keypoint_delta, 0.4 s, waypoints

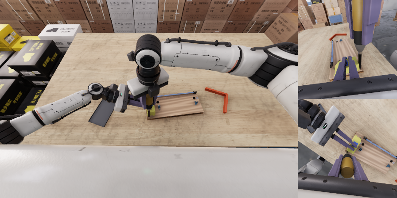R -1 440 244, 0 100 1, 87 -1 49, 34. L 2 527 287, 91 42 -2, -2 0 -100, 10. Base. Camera 602, 0 85 52, 100 0 0

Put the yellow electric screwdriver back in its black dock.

R501489500507500505489500495 L500502500500503500500503500 B500500500
